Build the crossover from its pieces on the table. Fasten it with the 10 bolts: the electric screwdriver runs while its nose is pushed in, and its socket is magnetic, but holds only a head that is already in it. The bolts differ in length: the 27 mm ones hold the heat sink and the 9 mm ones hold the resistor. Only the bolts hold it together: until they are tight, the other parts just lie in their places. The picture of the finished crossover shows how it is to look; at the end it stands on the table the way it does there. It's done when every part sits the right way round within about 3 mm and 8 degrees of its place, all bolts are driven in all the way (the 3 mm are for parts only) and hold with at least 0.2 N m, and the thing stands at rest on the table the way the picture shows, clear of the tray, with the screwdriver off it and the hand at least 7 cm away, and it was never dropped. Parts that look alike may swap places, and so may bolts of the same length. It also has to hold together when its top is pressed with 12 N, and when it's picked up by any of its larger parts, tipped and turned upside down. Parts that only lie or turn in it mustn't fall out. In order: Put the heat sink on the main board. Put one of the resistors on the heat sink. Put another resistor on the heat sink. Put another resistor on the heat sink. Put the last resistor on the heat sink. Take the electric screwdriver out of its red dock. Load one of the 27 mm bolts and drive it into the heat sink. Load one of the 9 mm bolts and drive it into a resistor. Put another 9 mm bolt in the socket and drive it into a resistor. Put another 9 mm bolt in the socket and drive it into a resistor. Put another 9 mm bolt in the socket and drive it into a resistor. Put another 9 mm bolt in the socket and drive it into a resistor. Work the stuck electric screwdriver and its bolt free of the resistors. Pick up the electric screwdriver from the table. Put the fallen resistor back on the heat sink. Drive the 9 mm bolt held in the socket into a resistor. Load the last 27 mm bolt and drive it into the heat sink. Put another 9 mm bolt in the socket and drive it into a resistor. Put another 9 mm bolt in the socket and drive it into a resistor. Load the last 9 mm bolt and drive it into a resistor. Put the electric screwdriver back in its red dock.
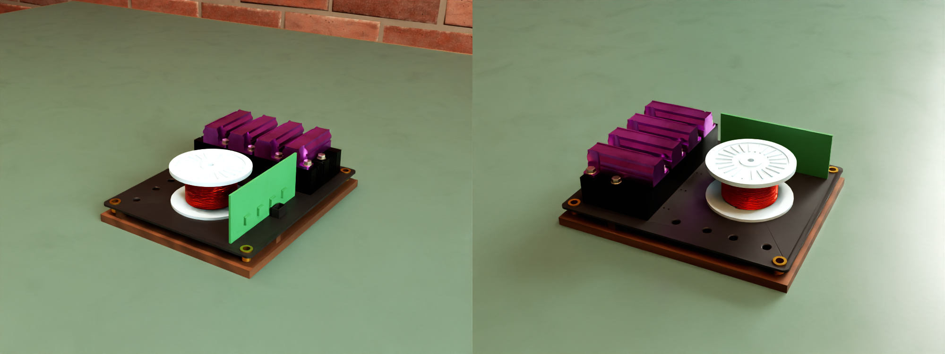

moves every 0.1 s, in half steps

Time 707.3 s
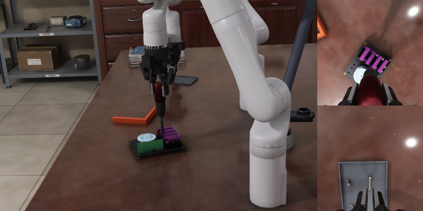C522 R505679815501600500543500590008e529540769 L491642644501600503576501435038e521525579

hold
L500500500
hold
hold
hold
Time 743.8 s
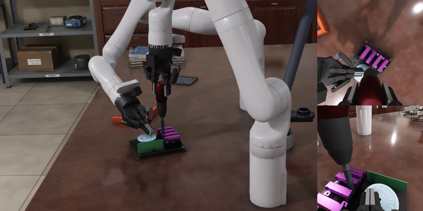C522 R481676643553548430420499440000e479596752 L492642644496600500579504438038e524524581

hold
hold
hold
hold
hold
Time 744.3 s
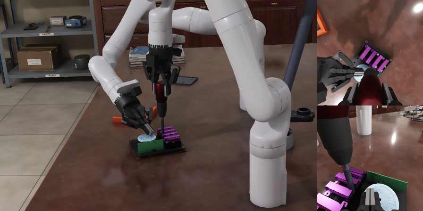C522 R481676643553548430420499440000e479596752 L492642644495600500579504438038e524524581

hold
hold
hold
hold
hold
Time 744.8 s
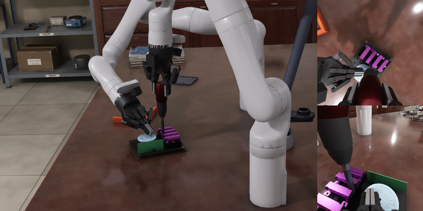C522 R481676643553548430420499440000e479596752 L492642644496600500579504438038e524524581

hold
hold
hold
hold
hold
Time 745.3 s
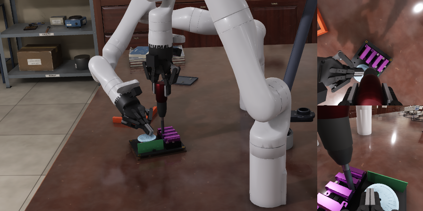C522 R481676643553548430420499440000e479596752 L492642644495600500579504438038e524524581

hold
hold
hold
hold
hold
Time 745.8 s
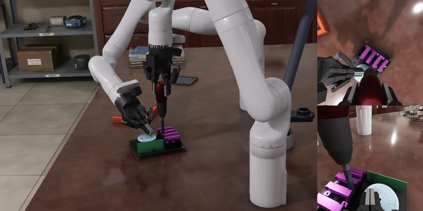C522 R481676643553548430420499440000e479596752 L492642644496600500579504438038e524524581

hold
hold
hold
hold
hold
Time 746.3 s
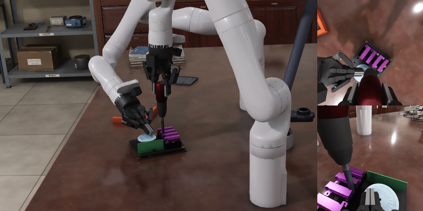C522 R481676643553548430420499440000e479596752 L492642644495600500579504438038e524524581

hold
hold
hold
hold
hold
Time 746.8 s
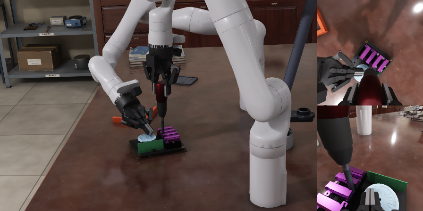C522 R481676643553548430420499440000e479596752 L492642644495600500579504438038e524524581

hold
hold
hold
hold
hold
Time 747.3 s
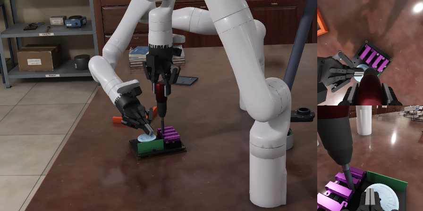C522 R481676643553548430420499440000e479596752 L492642644495600500579504438038e524524581

hold
hold
hold
hold
hold
